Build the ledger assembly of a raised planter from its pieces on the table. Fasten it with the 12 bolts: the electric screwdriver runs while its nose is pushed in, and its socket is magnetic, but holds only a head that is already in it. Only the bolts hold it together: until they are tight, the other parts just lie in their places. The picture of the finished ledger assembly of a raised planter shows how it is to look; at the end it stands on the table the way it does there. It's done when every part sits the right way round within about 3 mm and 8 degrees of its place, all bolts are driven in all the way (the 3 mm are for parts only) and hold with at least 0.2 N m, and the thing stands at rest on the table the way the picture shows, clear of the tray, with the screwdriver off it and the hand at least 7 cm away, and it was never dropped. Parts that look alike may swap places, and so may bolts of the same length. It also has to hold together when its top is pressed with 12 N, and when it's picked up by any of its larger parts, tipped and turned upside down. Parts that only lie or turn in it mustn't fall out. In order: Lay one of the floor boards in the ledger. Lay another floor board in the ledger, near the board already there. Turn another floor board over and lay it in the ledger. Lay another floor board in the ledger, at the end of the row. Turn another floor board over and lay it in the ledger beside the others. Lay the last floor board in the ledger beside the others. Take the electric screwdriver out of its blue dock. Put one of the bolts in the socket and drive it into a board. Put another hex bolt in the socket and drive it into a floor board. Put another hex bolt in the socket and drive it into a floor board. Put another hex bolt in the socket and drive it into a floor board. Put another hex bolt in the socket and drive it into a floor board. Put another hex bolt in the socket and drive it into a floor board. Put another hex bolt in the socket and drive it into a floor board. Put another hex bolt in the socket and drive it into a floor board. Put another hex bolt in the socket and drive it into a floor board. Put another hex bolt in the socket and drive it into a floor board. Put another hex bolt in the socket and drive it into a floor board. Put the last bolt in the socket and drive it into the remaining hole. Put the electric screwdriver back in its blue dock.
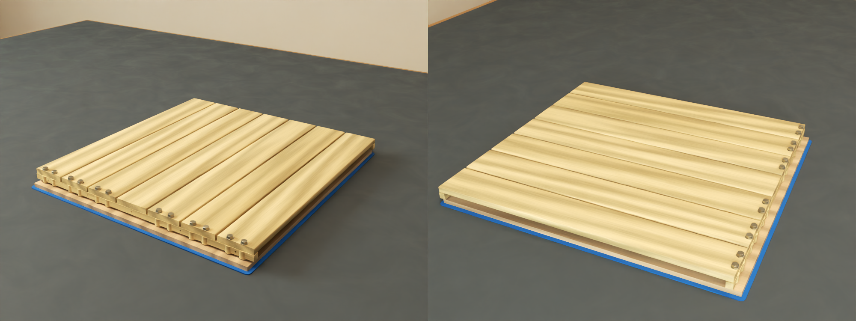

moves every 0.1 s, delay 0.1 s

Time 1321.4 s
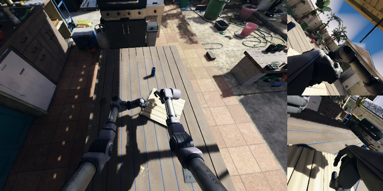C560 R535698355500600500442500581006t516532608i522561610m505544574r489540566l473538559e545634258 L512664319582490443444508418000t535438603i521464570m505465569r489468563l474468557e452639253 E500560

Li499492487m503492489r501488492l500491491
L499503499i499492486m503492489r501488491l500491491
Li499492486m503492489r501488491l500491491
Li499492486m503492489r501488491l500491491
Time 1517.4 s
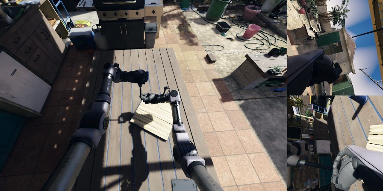C560 R495654334410480461458563565000t516541608i521553609m505544566r488541559l472539554e549642253 L504607337551461423415489449000t535437603i521463569m505464568r489468563l474467557e450611281 E500560

Li498493488m504493490r502488492l501491492
Li498493488m504493490r502488492l501491492
Li498492487m504493490r502488492l501491492
Li498492487m504493490r502488492l501491491
Li498493487m504493490r502488492l501491491
Li498493487m504492490r502488492l501491492
Li498492488m504492490r502488492l501491492
Li498492488m504493490r502488492l501491492
Li498492487m504493490r502488492l501491492
Li498493487m504493490r502488492l501491492
Li498493487m504492490r502488492l501491492
Li498492487m504492490r502488492l501491492
Li498492487m504493490r502488492l501491492
Li498492487m504493490r502488492l501491492
Li498493487m504493490r502488492l501491492
Li498493487m504493490r502488492l501491492
Li498492487m504492490r502488492l501491492
Li498492487m504492490r502488492l501491492
Li498492488m504493490r502488492l501491491
Li498493488m504493490r502488492l501491491
Li498493487m504493490r502488492l501491492
Rt501502499 Li498492487m504492490r502488492l501491492
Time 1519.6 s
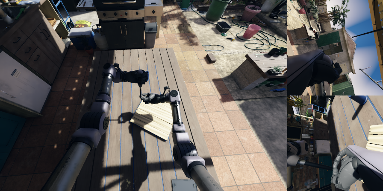C560 R495654334410480461458563565000t516541608i521553609m505544566r488541559l472539554e549642253 L504607337551461423415489449000t535437603i521463569m505464568r489468563l474468557e450611281 E500560

Li498492487m504492490r502488492l501491492
Li498492487m504493490r502488492l501491492
Li498492488m504493490r502488492l501491492
Li498492488m504493490r502488492l501491492
Rt501502500i500497498 Li498493487m504492490r502488492l501491492
Rt500501500i500499499 Li498493487m504493490r502488492l501491492
Rt500499500i500501500 Li498493487m504493490r502488492l501491492
Li498492487m504493490r502488492l501491492
